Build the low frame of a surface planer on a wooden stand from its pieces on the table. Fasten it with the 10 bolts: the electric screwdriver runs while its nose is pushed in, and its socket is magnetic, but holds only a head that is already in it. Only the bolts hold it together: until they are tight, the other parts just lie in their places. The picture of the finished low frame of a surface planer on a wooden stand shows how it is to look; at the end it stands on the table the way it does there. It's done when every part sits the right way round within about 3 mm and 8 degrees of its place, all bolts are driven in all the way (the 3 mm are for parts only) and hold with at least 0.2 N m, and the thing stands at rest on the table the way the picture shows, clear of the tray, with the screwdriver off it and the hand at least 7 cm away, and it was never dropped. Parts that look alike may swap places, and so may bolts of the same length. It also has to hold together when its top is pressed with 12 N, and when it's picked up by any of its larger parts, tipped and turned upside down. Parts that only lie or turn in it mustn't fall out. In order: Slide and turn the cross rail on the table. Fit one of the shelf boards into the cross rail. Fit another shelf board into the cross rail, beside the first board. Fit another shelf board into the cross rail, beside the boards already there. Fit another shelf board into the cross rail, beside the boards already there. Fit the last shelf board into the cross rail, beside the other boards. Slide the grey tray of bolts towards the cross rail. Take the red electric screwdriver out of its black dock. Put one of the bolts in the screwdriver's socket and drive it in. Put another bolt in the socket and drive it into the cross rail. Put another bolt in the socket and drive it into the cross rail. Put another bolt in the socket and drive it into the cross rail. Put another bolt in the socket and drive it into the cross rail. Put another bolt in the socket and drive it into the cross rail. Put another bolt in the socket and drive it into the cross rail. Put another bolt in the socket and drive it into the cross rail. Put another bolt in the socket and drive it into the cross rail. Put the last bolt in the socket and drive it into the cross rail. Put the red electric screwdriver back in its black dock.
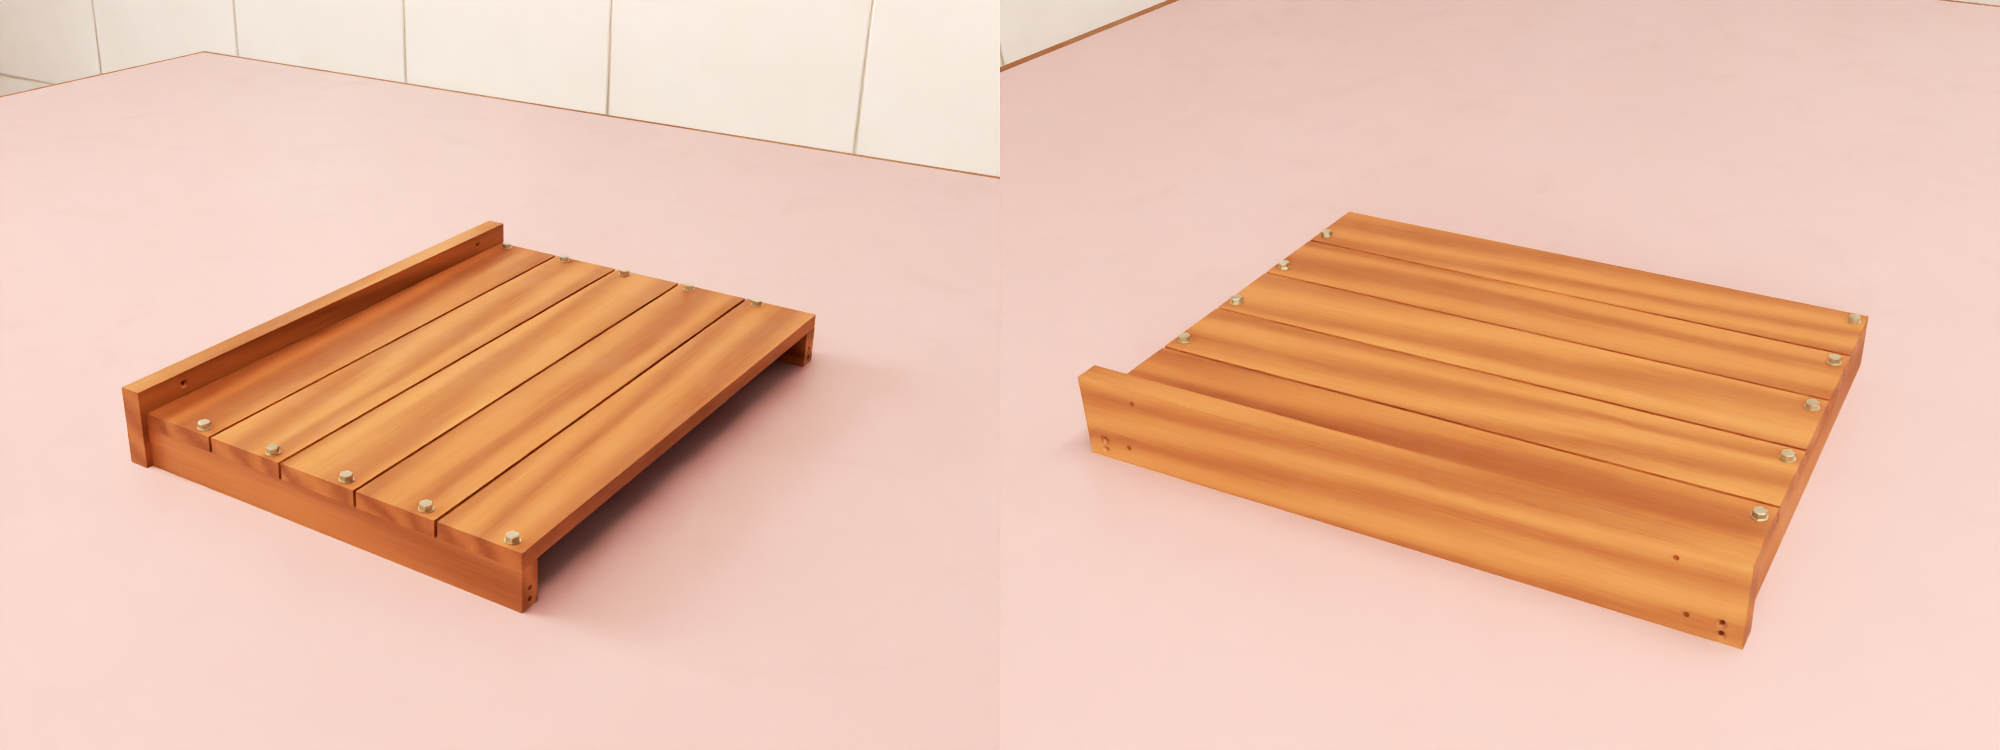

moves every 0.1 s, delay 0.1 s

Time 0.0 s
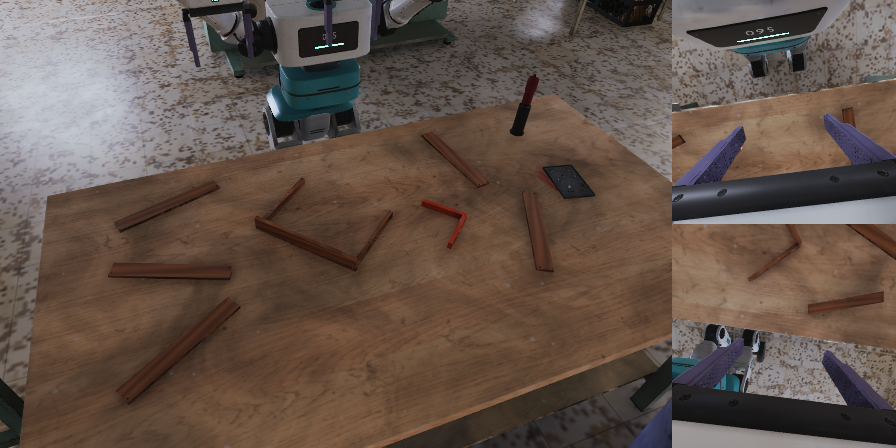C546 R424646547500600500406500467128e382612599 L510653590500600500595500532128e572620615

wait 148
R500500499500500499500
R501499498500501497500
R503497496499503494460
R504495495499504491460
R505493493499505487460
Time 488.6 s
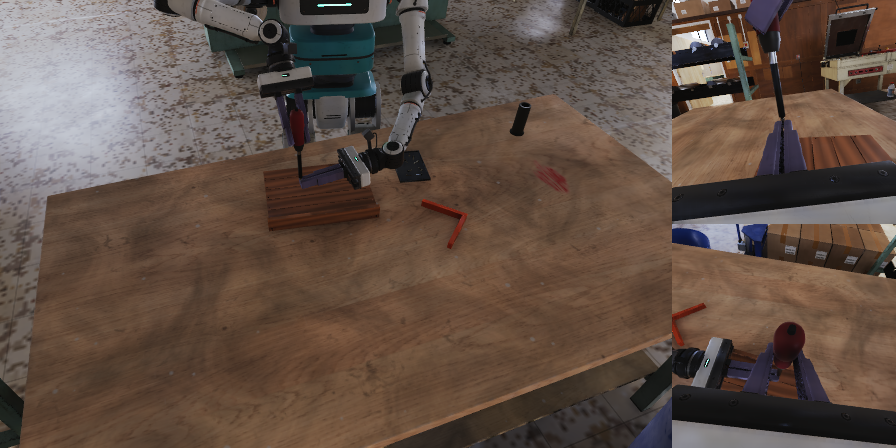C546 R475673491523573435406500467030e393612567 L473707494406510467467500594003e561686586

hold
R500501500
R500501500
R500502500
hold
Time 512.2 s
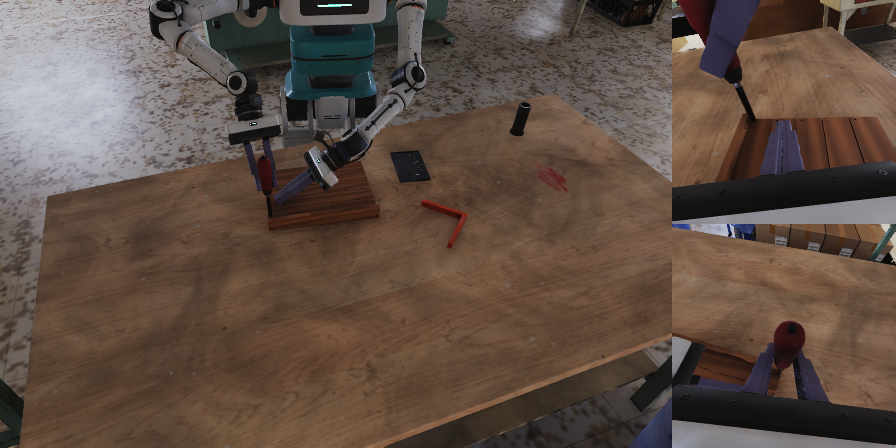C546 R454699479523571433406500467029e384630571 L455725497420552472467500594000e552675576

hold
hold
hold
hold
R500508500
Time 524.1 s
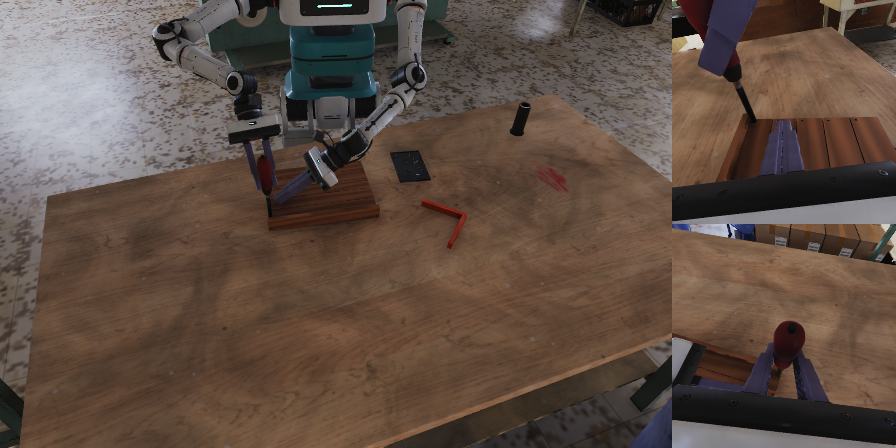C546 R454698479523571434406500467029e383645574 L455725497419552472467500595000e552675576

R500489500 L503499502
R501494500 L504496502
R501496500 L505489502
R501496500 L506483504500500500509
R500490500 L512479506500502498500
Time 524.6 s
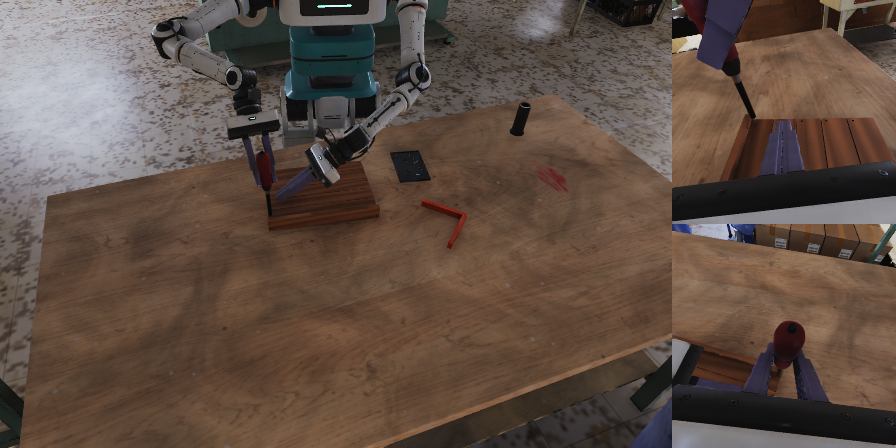C546 R454694479523571434406500467029e383644574 L457722498420553472467500594000e556675576

R501482500 L517477509499505496500
R503472502500499500500 L522476514497509494500
R506466505500498500500 L526477519496512492500
R512468513500496500500 L529478520496513491500
R518474521500493500500 L530482520496514490500
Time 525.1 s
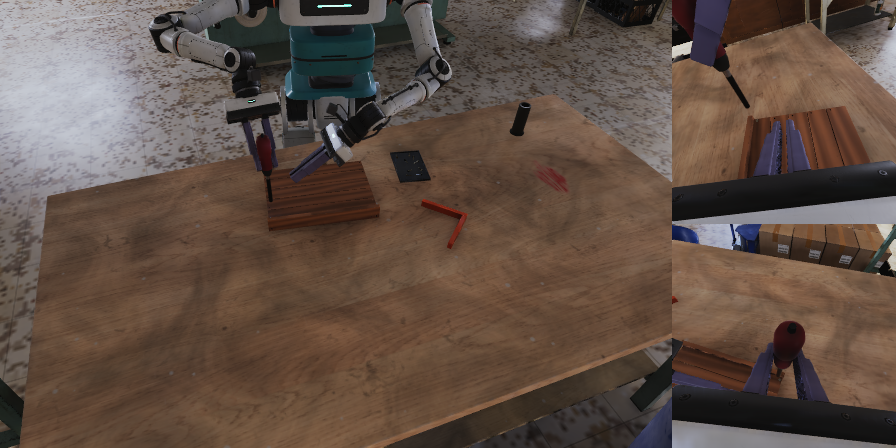C546 R456681480525571434406500465029e382639574 L469709505423560480481508598008e570670574

R525481527500491500500 L531485520496515489500
R530485531500489500500 L532488520496515489500e521481498
R529489532500489500500 L533491520496515489500
R525492529500491500500 L533494519496515489500
R518493522500493500500 L533496519496514489500
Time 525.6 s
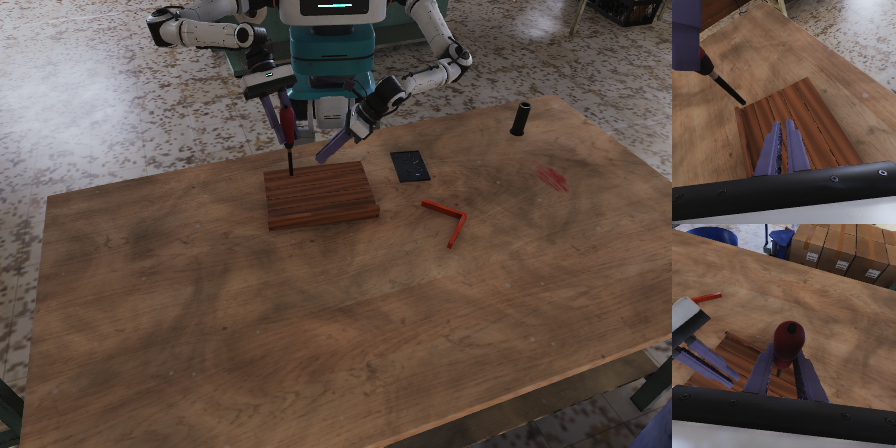C546 R470672496536571440414500449029e382636574 L487702515433574493510518598008e583661574

R512495515501495500500 L533497519496514490500
R506497508 L533499519496515490500
L534502520496515489500
L534503521496514489500e517487506
L533503521496514489500
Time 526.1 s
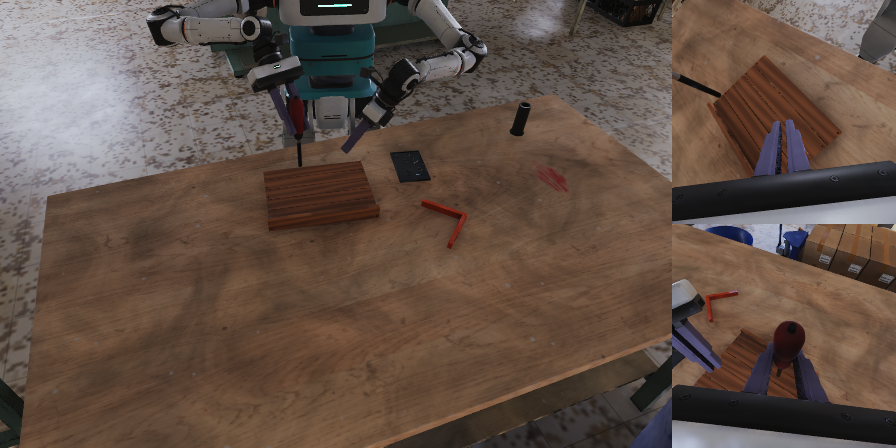C546 R475671501539572443417500444029e382635573 L506702525449586502539522589008e593655576

L533503519496514489500
L534505518496514489500
L534507518496514489500
L534509519496514489500
L534511518496514489500
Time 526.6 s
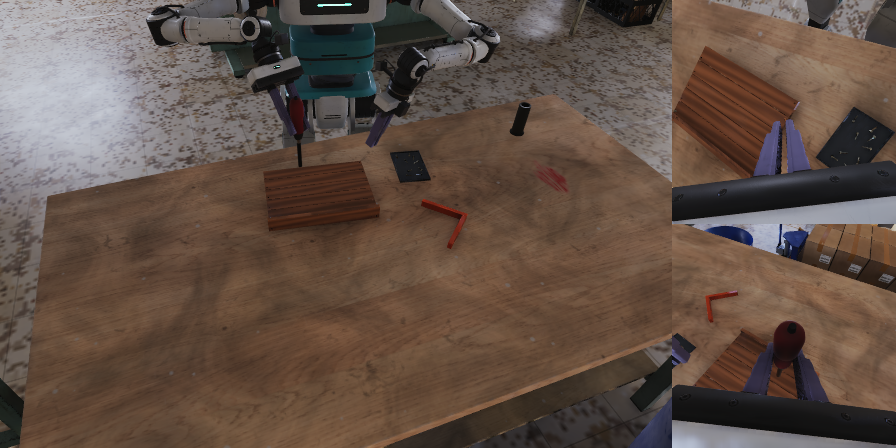C546 R475671501539572443417500444029e382635573 L525705536468595504566519573008e602650581

L534513517496514489500
L534514518496514489500
L534515519496514489500
R500499501 L533520517496513490500e515497515
L531524514496512490500
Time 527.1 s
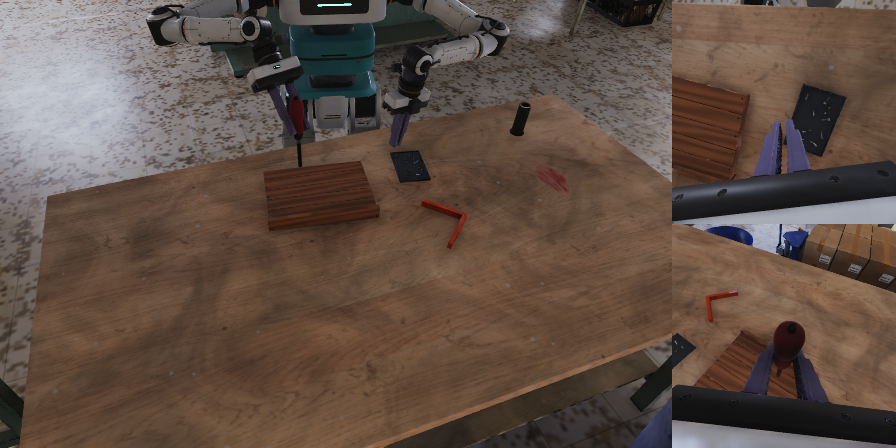C546 R475671501539572443417500444029e382635573 L544712545489599501585509551008e611649588

L525525511497510492500
L519523509498508494500
L512521506499505496500
L505519503499502498500
L501514501
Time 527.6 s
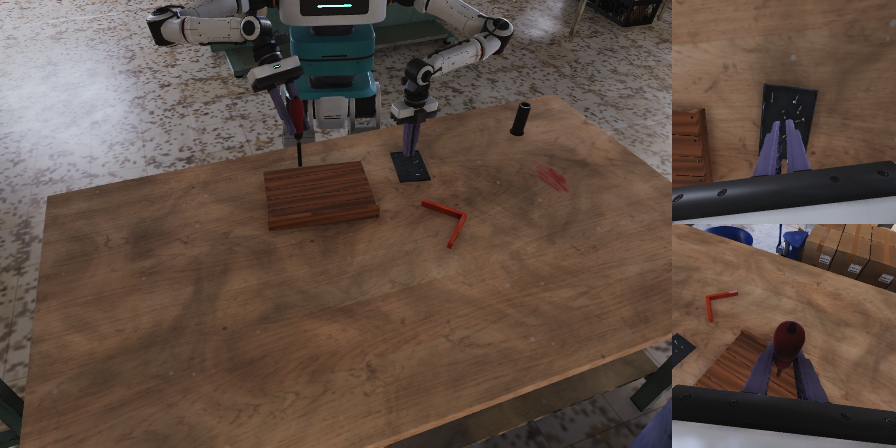C546 R475671501539572443417500444029e382635573 L555725550501600497593501538008e616650595

L500508500
L499504501
hold
L500500500
hold
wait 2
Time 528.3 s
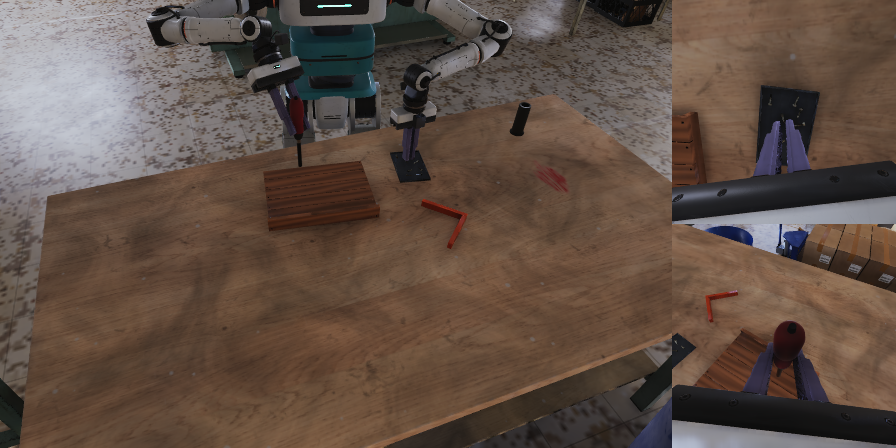C546 R475671501539572443417500444029e382635573 L555729550501600496593501538008e616652595

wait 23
L500501500
hold
L499504500
L499506500
L500507501
L500507501
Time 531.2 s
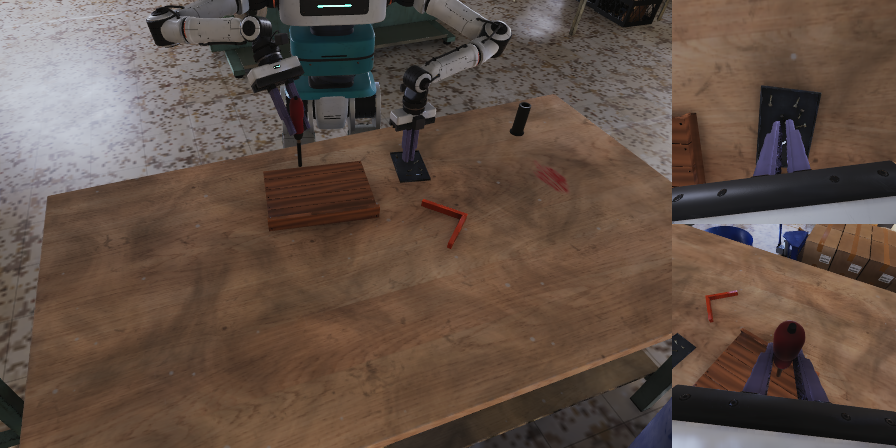C546 R475671501539572443417500444029e382635573 L555730550501600496593500538008e615653595

L500507501
L500505500
L501503500
hold
L500501500
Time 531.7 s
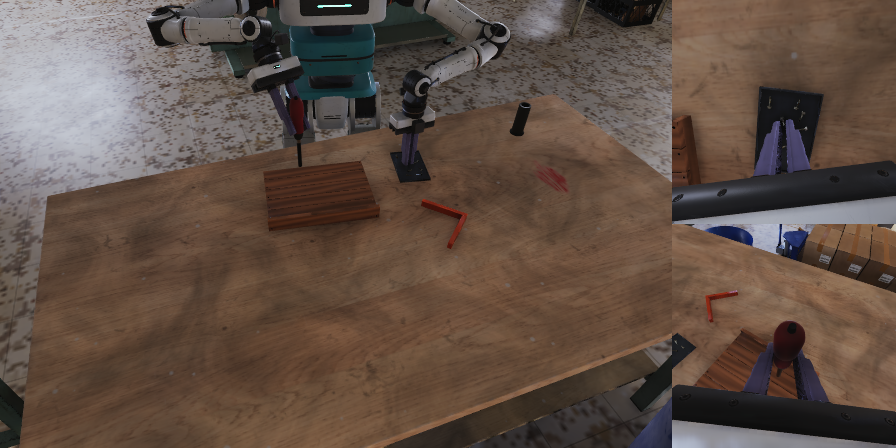C546 R475671501539572443417500444029e382635573 L555733550501600496593501538008e615654596

L500500500500500500492
L500500500
hold
hold
hold
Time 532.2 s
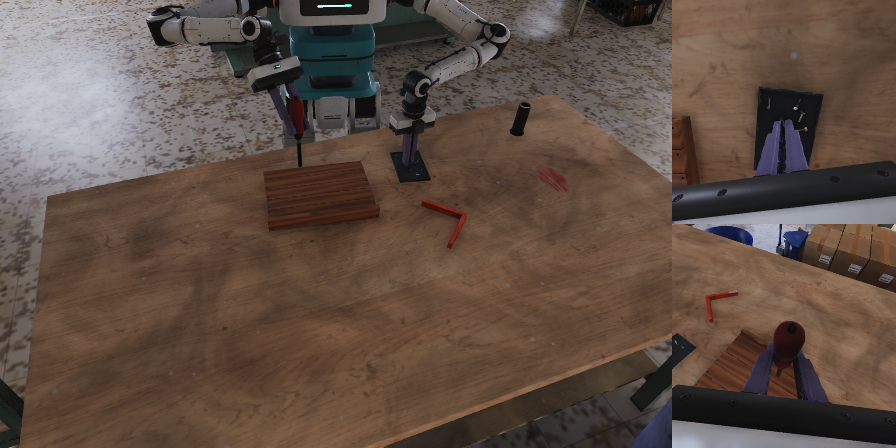C546 R475671501539572443417500444029e382635573 L555734550501600496593501538002e615654596

hold
hold
L500499500
L499497500
L499496500
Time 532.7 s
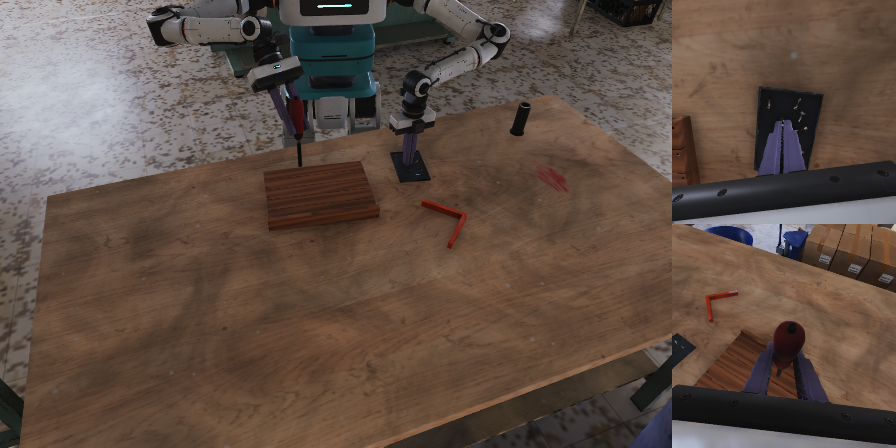C546 R475671501539572443417500444029e382635573 L555733550501600496593501538001e615654596

L500495500
L501494500
L501494500
L500495500
L500496500
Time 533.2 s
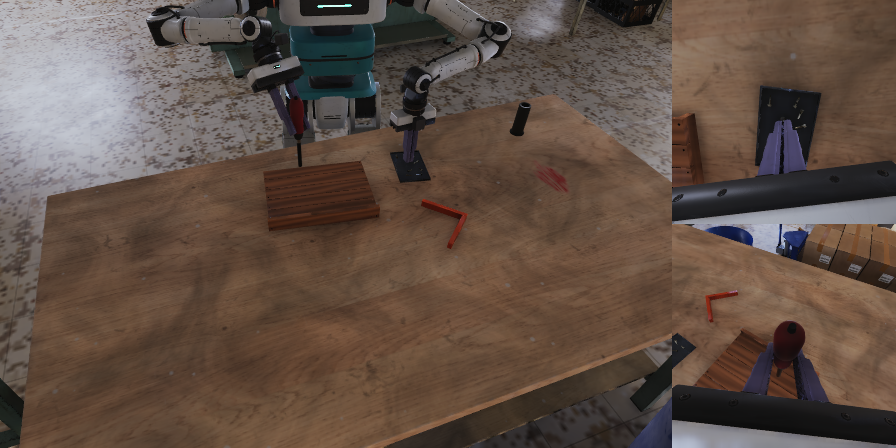C546 R475671501539572443417500444029e382635573 L555730550501600496593501538002e615653596

hold
hold
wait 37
L500498500500500500509
L499495500
L497490498501499502500
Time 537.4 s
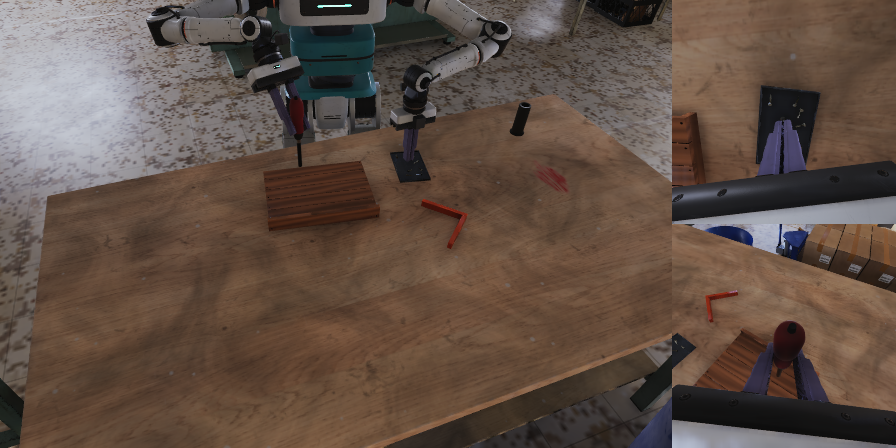C546 R475671501539572443417500444029e382635573 L555729550501600496593501538002e615653596

L492485497502497504500
L487481494503494506500e498492494
L481477491504492509500
L477476489505491512500
L475477489506490514500
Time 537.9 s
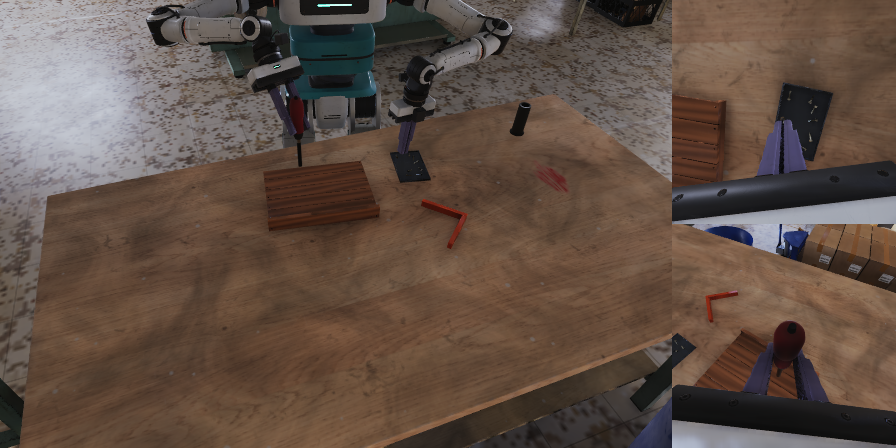C546 R475671501539572443417500444029e382635573 L548719547489599502588509547003e614650593

L474477488506489514500
L474479488506489513500
L473482487505489513500
L474485486505489514500
L474487486506489514500
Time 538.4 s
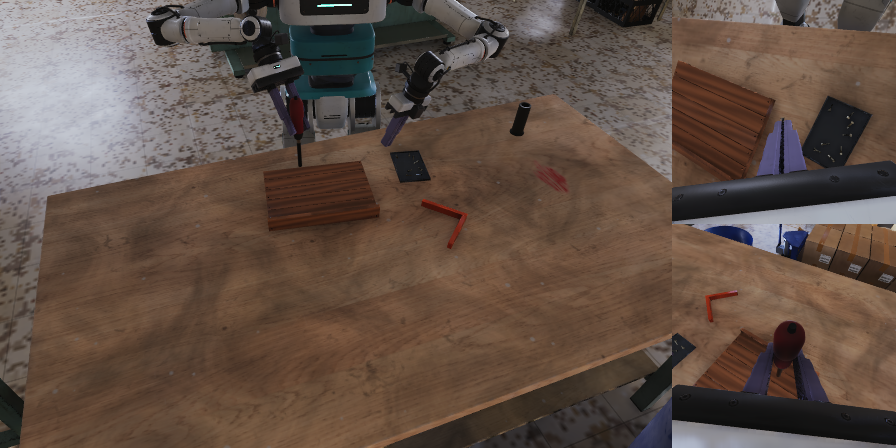C546 R475671501539572443417500444029e382635573 L533708540463593508572523566003e611650589

L474488486506489514500
L473489486505489514500
L474490486505489514500
L474491487506489514500
L474491486506489513500e494508497
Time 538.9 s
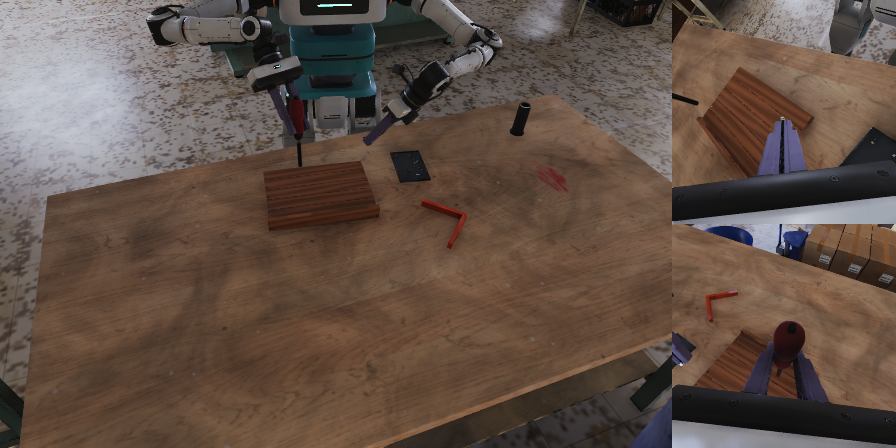C546 R475671501539572443417500444029e382635573 L518701533439578508549530582003e606655586

L474493485505489513500
L475495485505489514500
L476497486505489514500
L477498486505489513500
L477499486506489514500
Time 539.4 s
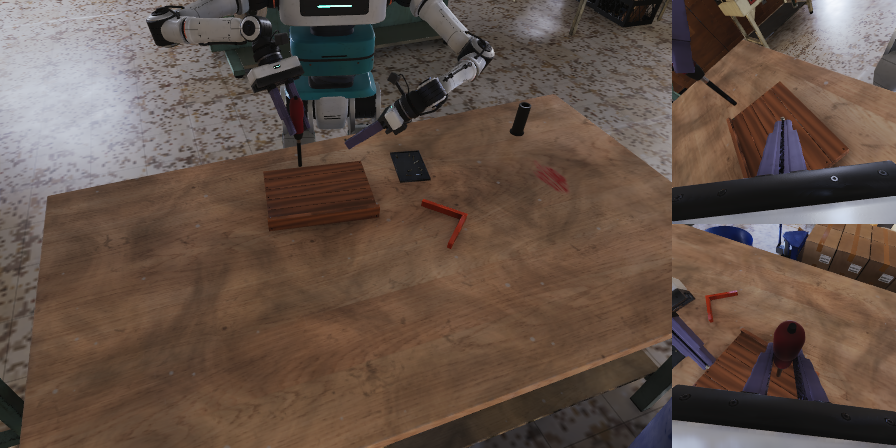C546 R475671501539572443417500444029e382635573 L504698525420560501523529593003e602661586

L477501485506489514500
L476502484505489513500
L476503484505489513500
L476506485506489514500
L476508484506488514500
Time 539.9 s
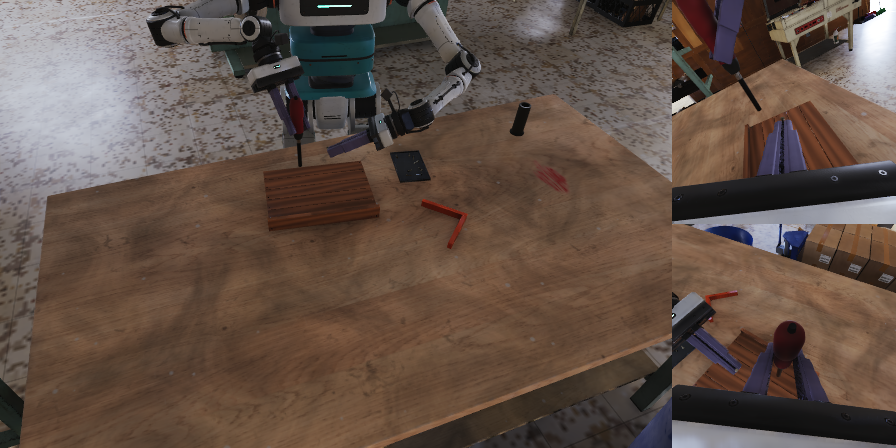C546 R475671501539572443417500444029e382635573 L491699516408538489497520598003e595672587

L477510483505488513500
L478511483505489513500
L479512483505489513500
L479512484505490511500
L482510487504493508500
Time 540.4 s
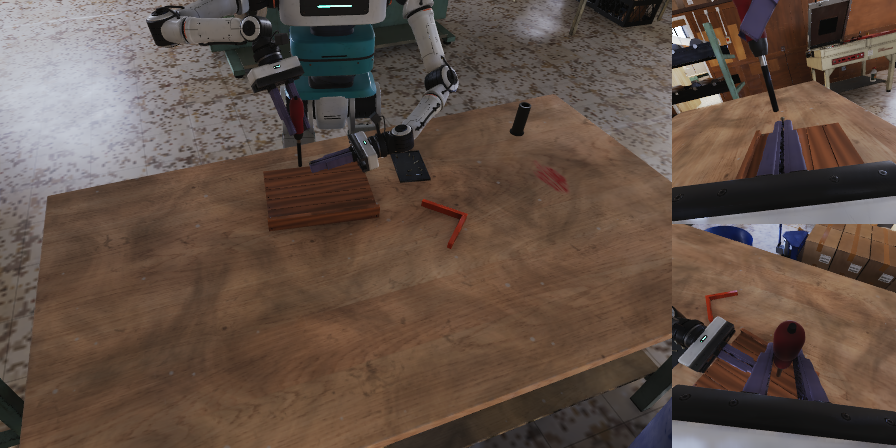C546 R475671501539572443417500444029e382635573 L478705507405516473473505596003e581685590

L485506491502495505500
L489504494501497503500
L493502497
hold
L499500500
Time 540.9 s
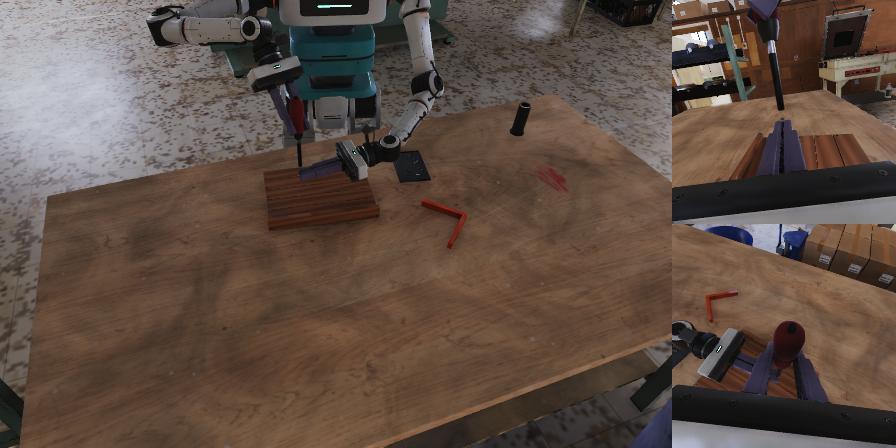C546 R475671501539572443417500444029e382635573 L472708503406510467467500594003e570689591

hold
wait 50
R499500500
R499501500
R499503500
R498505500
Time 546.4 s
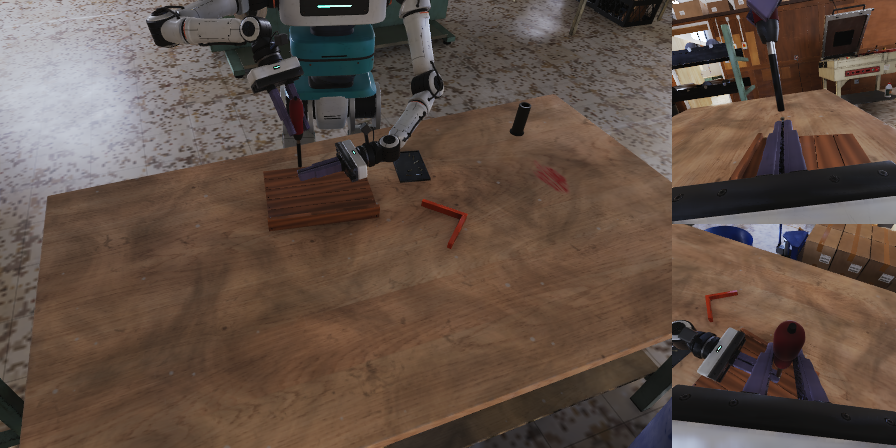C546 R475671501539572443417500444029e382635573 L472708503406510467467500594003e570689591

R497505500
R498504500
R499503500
R500502500
R500501500
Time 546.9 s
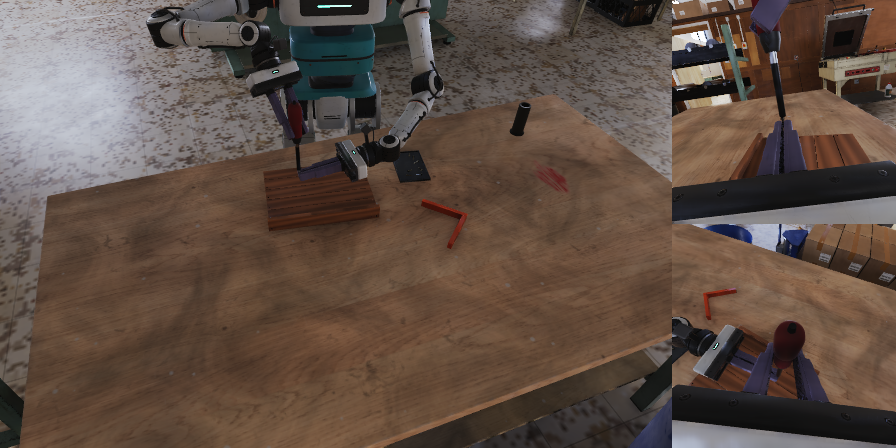C546 R474674501539572443417500444029e381637574 L472708503406510467467500594003e570689591

R500501500
R500502500
R500502500
R500502500
R500502500
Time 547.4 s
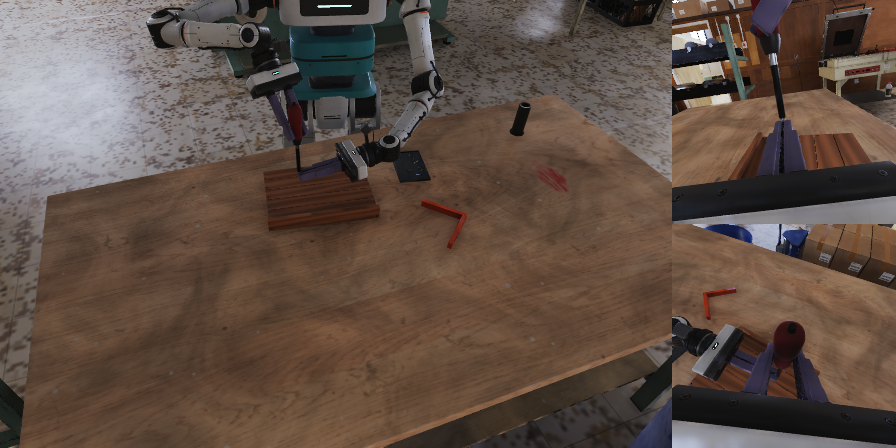C546 R474675501539572443417500444029e381637574 L472708503406511467467500594003e570689591

R500503500
hold
R500503501
R500504501
R500505501
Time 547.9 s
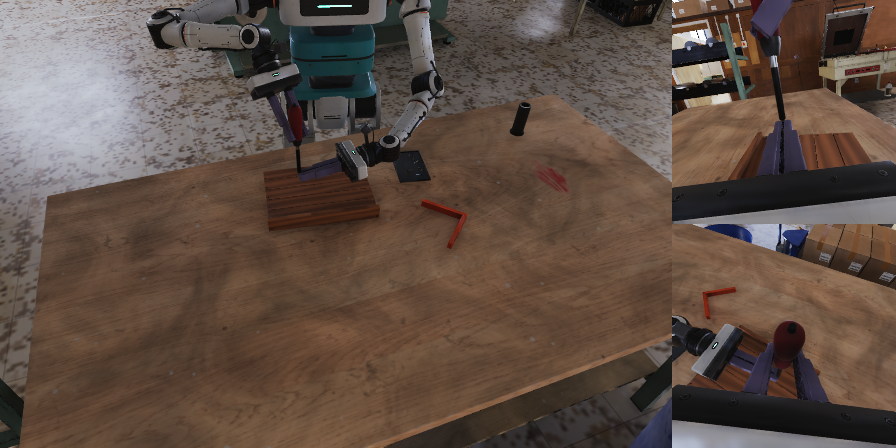C546 R474676501539572442417500444029e381637574 L472709503406511467467500594003e570689591

hold
R500504501
hold
R500504501
hold
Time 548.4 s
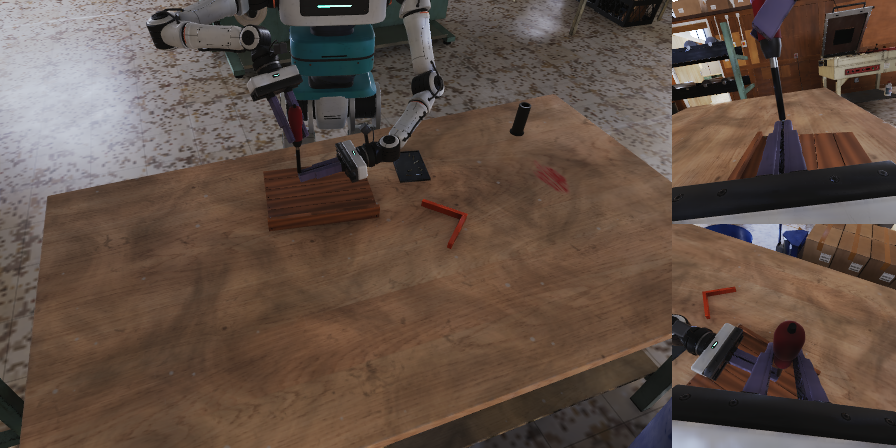C546 R474676501540571442417500444029e381638575 L472708503406511468467500595003e571689591

hold
hold
R501501500
R501499500
R501498501500500500500
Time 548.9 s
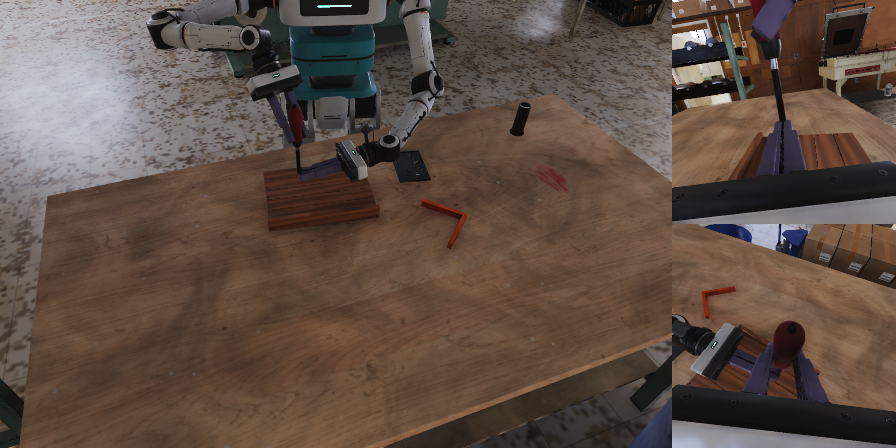C546 R474676501539572442417500444029e381638574 L472708503406511467467500594002e571689591

R500498501
hold
hold
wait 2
R501499500
hold
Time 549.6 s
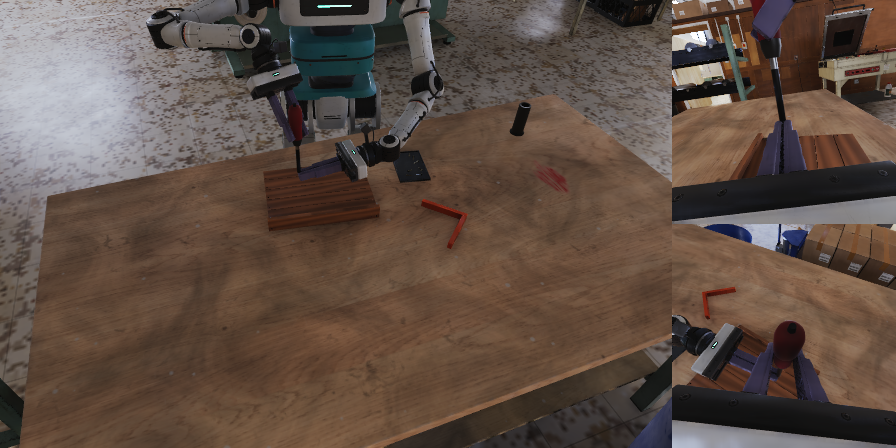C546 R474676501539572442417500444029e381637574 L472708503406510468467500595002e570689591

hold
hold
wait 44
L500500500500500500514
hold
hold
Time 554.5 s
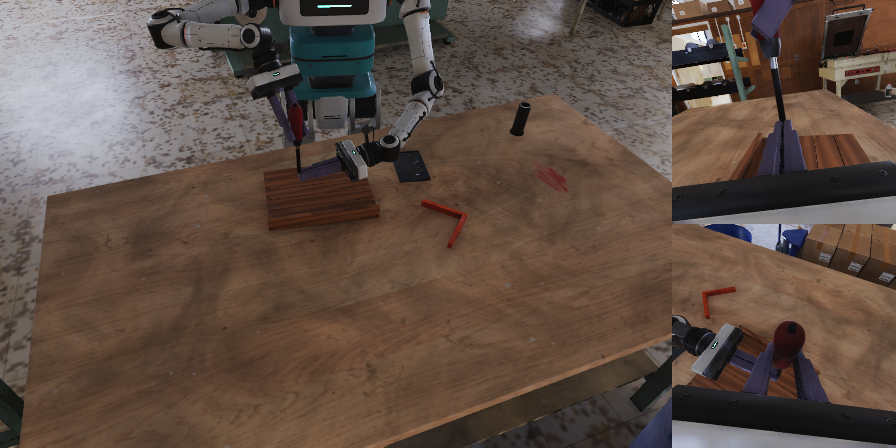C546 R474675501539572442417500444029e382637574 L472708503406510467467500594002e570689591

hold
hold
L501500501
L504500502e505497501
L506501503500500499500
R499500500 L505501503501500498497
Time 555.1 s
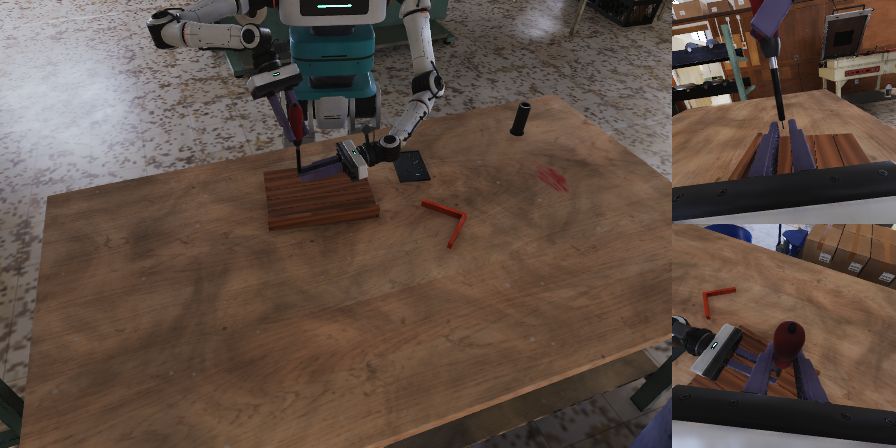C546 R474675501539572442417500444029e381637574 L472708504406510467467500594016e571689591

R494501498 L498504503502500495509
R488502495 L489506502503500492500
R480505490 L480509501504500489497
R471509485 L472511499505500486500
R467513482 L468512499505500485500
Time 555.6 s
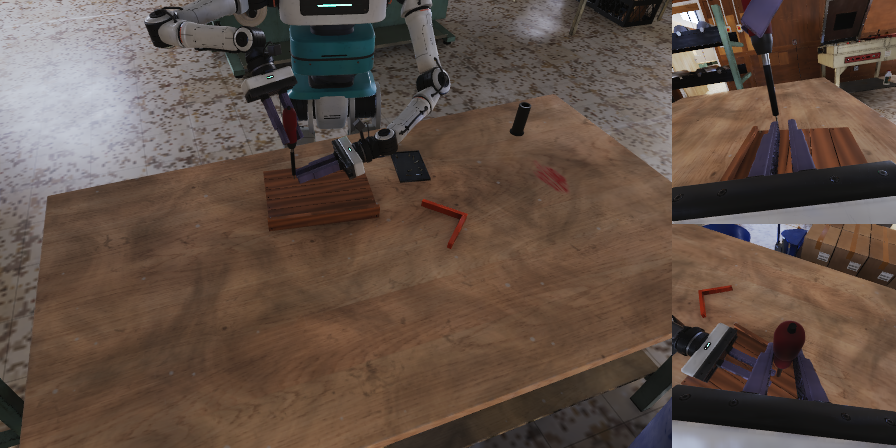C546 R469677498539572442417500444029e379637577 L469711505408523468467500594015e574684587

R468516481499500500500 L468513499505500485500
R475518486 L472514498505499486497
R483519492 L477515497504499488500
R490517497 L485515497503500492497
R496513499 L492515498502500495500
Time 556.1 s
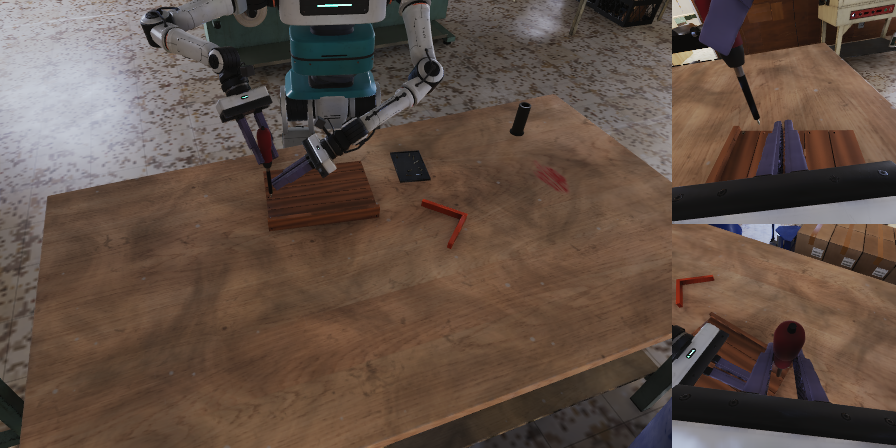C546 R454686490539571442417500444029e374640583 L452719504417548471467500594004e563671574

R499508500 L497513499
R500503500 L499510500501500499500
R500501501 L499506500
hold
L500501500
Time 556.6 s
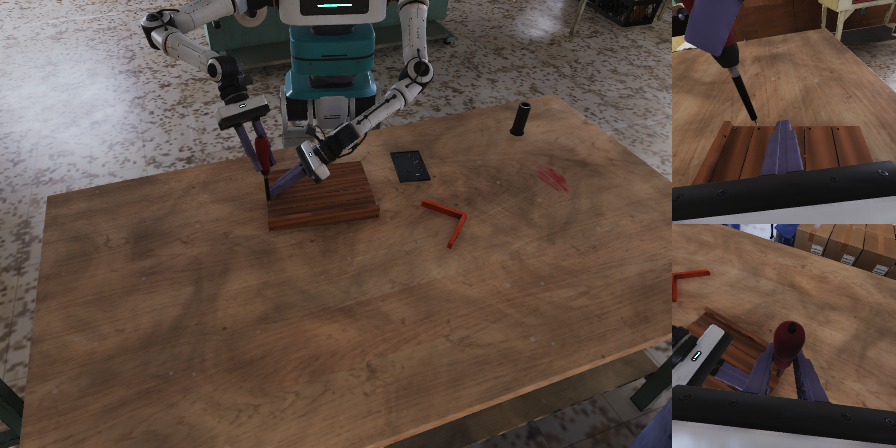C546 R453691490539571442417500444029e374641583 L450725504420553472467500594000e557671574

hold
hold
hold
hold
hold
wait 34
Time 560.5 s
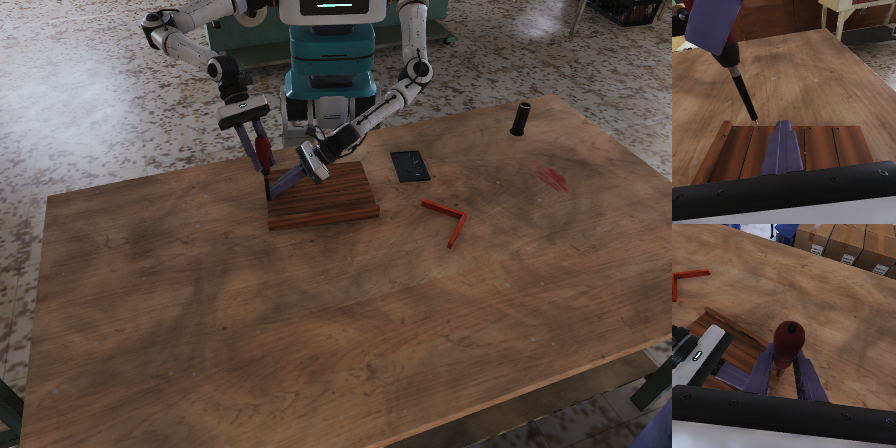C546 R453691490539571442417500444029e374641583 L450725504420553472467500594000e557671574

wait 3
R500501500
R500503499
R500505499
R500506500
R499506500
R499506499
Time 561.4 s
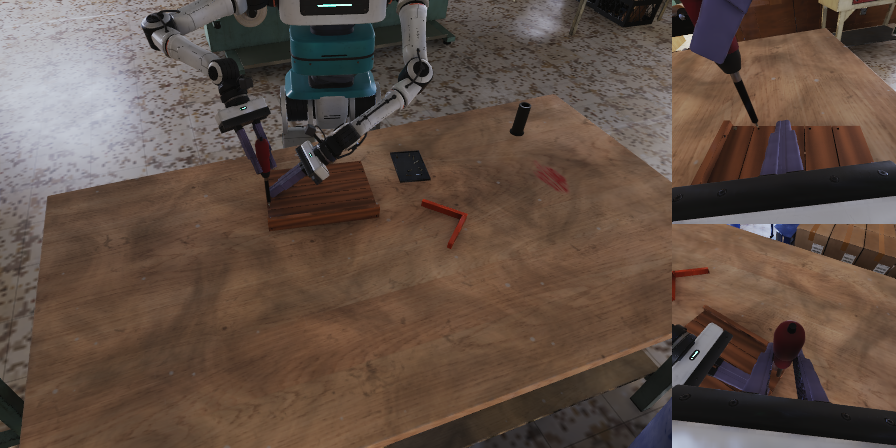C546 R453693490539571442417500444029e374642583 L450725504420553472467500594000e557671574

R500504499
R500502500
hold
hold
R500499500
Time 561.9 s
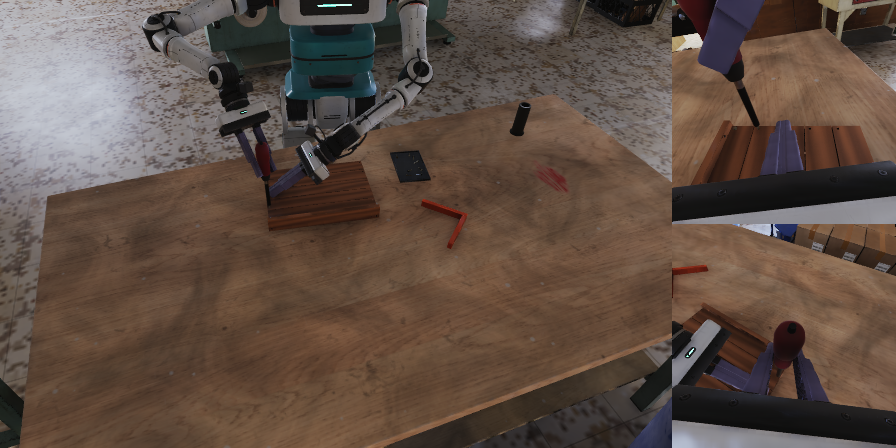C546 R453695490539571442417500444029e374643583 L450725504420553472467500594000e557671574

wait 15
R500501500
R500503500
R500504500
R500504500
R500503500
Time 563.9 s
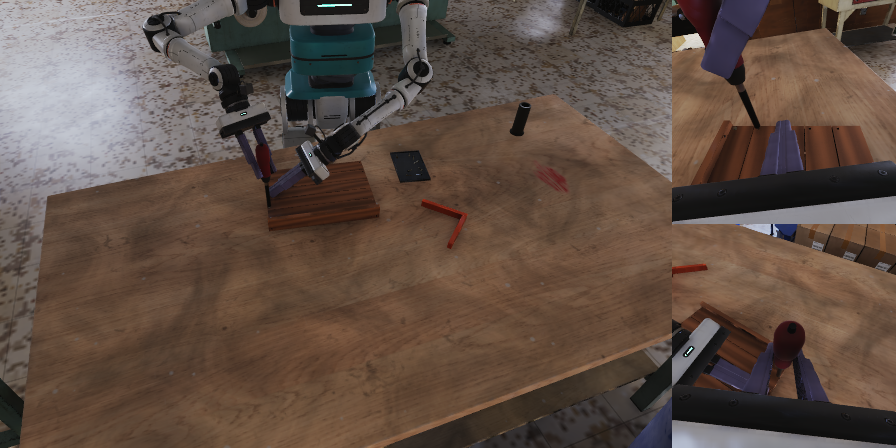C546 R453696490539571442417500444029e374643583 L450725504420553472467500594000e557671574

R500505500
R500506500
R500506500
R500507500
hold
